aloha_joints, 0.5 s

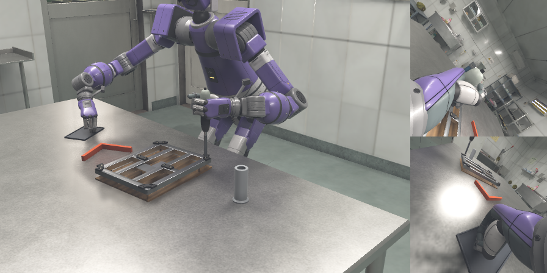R joints 52 54 -31 93 87 -61 -52, 487 -251 -1, 2 5 -100, 45 89 5, 0, tips 17 40 106, 19 53 108, 6 44 71, -10 41 63. L joints 7 36 28 117 118 -39 20, 448 278 233, 33 -94 4, -94 -33 -4, 0, tips 35 -65 102, 20 -39 66, 5 -38 66, -10 -35 60. Torso joints 384. Base. Camera 1412 1287 636, -67 -65 -35, -69 72 -1
[0.127, 0.623, 0.486, 2.051, 2.067, -0.678, 0.357, 0.00, 0.035, -0.065, 0.102, 0.020, -0.039, 0.066, 0.005, -0.038, 0.066, -0.010, -0.035, 0.060, 0.905, 0.944, -0.538, 1.623, 1.525, -1.057, -0.908, 0.00, 0.017, 0.040, 0.106, 0.019, 0.053, 0.108, 0.006, 0.044, 0.071, -0.010, 0.041, 0.063, 0.384, 0.000, 0.000, 0.000]

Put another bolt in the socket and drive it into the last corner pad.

[0.132, 0.604, 0.465, 2.034, 2.058, -0.685, 0.327, 0.00, 0.035, -0.066, 0.102, 0.021, -0.047, 0.057, 0.005, -0.047, 0.058, -0.011, -0.044, 0.053, 0.995, 0.952, -0.554, 1.820, 1.423, -1.113, -0.783, 0.00, 0.017, 0.041, 0.105, 0.019, 0.052, 0.107, 0.006, 0.044, 0.070, -0.010, 0.041, 0.063, 0.384, 0.000, 0.000, 0.000]
